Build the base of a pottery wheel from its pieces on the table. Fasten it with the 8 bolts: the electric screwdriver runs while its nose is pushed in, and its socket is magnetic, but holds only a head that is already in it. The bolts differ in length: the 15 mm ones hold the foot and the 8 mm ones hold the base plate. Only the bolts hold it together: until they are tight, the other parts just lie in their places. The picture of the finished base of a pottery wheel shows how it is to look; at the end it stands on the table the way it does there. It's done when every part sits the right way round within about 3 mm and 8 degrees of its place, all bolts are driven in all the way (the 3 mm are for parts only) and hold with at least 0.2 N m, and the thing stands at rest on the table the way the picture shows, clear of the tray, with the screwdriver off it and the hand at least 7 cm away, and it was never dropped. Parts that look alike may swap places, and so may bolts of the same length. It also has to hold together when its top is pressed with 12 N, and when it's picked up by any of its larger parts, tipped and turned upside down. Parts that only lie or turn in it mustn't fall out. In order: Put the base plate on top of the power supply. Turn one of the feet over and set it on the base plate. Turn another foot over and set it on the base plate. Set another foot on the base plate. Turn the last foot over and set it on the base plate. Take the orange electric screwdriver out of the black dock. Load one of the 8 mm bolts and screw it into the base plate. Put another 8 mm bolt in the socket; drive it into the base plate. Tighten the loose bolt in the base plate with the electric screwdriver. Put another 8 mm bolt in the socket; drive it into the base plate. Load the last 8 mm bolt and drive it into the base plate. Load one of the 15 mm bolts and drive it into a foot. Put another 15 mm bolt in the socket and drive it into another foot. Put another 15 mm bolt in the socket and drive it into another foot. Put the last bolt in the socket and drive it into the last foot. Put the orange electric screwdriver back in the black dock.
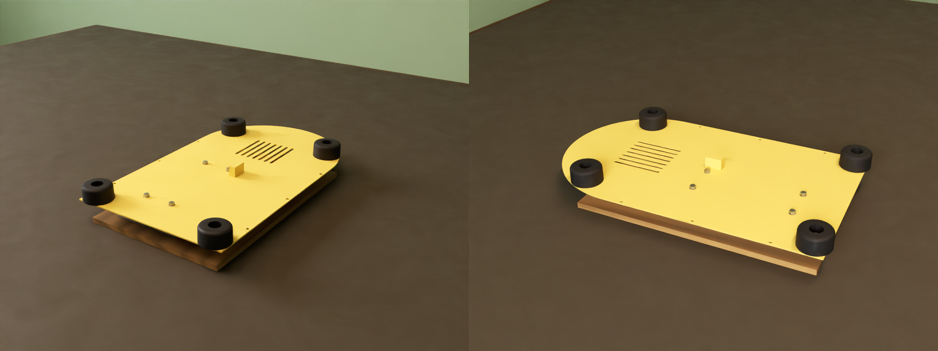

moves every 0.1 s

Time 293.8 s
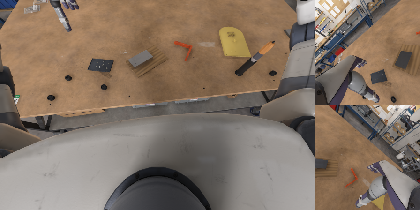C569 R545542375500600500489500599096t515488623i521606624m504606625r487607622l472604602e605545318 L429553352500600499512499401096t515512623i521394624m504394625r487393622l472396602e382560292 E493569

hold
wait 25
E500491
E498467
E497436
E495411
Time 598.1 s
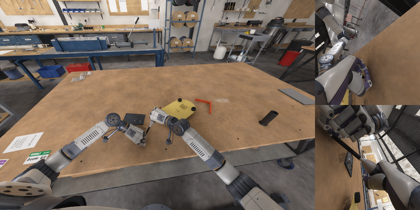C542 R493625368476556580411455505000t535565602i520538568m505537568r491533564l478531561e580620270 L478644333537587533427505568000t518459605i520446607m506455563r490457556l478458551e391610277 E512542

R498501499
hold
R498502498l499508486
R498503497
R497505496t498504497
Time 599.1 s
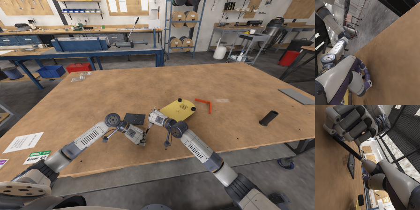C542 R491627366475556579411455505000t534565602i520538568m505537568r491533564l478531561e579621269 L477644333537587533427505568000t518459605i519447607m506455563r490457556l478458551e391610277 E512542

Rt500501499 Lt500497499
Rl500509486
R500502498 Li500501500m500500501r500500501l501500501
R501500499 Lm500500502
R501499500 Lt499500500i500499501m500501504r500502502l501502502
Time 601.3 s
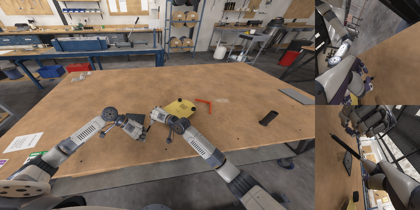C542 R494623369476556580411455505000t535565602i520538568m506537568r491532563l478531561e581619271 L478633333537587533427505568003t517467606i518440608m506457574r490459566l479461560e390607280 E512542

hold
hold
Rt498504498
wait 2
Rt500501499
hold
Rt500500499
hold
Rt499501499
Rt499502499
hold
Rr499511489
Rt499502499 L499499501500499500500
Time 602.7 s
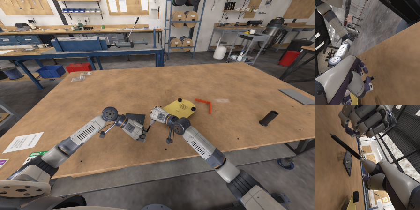C542 R494623369476556579411455505000t535564602i520538568m506537568r491532564l478531561e581619271 L478633333537587533427505568003t517467606i518440608m506457574r490459566l479461560e390607280 E512542

L498497502499496500500
Rt499503499l499510485 L496495505497491499500
L494493508495486499500
L491491511494480499500
L489489514493476499500
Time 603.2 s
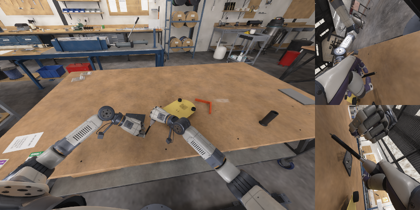C542 R494623369476556579411455505000t535565602i520538568m506537568r491533564l478531561e581619271 L475630337531589534416509553003t517467606i518440608m506457574r490459566l479461560e388606278 E512542

R500497500 L488488515492474499500
R500491500500500499500t499503498 L488487515491473499500
R500482500501500498500 L488486515491473499500
R500472500502500498500m499509490 L488487516491473499500
R501463501504499497500t499504498e498494507 L488487516492473498500
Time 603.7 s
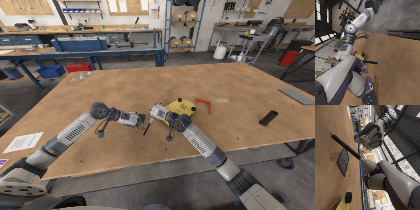C542 R494615369477554581410457503000t535565602i520538568m505537568r491533564l478531561e581618272 L468624345516594531401516504003t517467606i518440608m506457574r490459566l479461560e384603276 E512542

R504457504506499495500i502509490 L488487516492472498500
R510458509509499492500 L488487516492473499500e501500502
R516463516512499490500t499502499r499510489 L488487516491473499500
R523469524515498488500t499501499i501509490 L489487516491473499500
R527473529518498486500 L488487517491473499500
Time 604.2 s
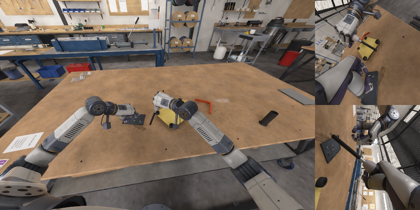C542 R501597377483540590404473494000t535564603i520538568m505537568r491533564l478531561e585609280 L462618353505598521411514456003t517467606i518440608m506457574r490459566l479461560e385603278 E512542

R529478529520498484500m500509490 L488488517492473499500
R528481528521497483500 L488487517492473499500
R525489524520497483500 L488487516491473499500
R521497519518498485500 L487487517491472499500
R514507511514499488500 L487489516492474499500
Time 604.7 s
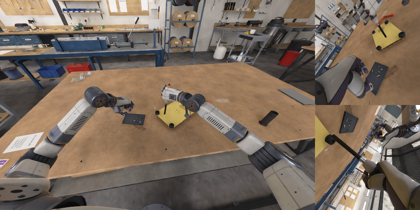C542 R513590389486511598401504486000t535564603i520538568m505537568r491533564l478531561e597593286 L455612361500600507442506419003t517467606i518440608m506457574r490459566l479461560e388602285 E512542

R507513504509499492500 L489490513493478500500
R503515501505499495500 L491491510494482500500
R500513499 L494493507496487500500
R500508499 L496497504498492500500
L498499502
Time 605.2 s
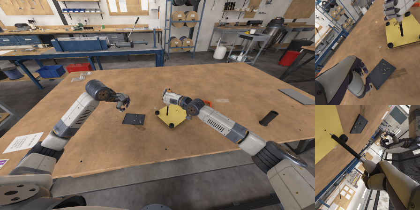C542 R514596390486505599402511485000t535564603i520538568m505537568r491533564l478531561e599591285 L452608365500600499463499407003t517467606i518440608m506457574r490459566l479461560e392601291 E512542

hold
R499499500500500500500r498510489l500510485
hold
Rm500509489
hold
hold
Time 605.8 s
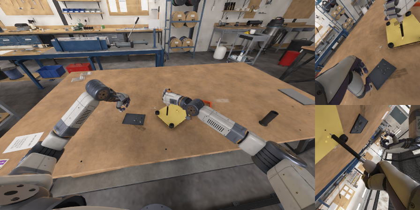C542 R514596390486504599402511485000t535564603i520538568m505537567r490532564l478531561e599591285 L452608365500600499463499407003t517467606i518440608m506457574r490459566l479461560e392601291 E512542

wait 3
Rr499510489
R500500499m500509490l499510485
R500501499
R501503498
R501505498i500509490
R500506498
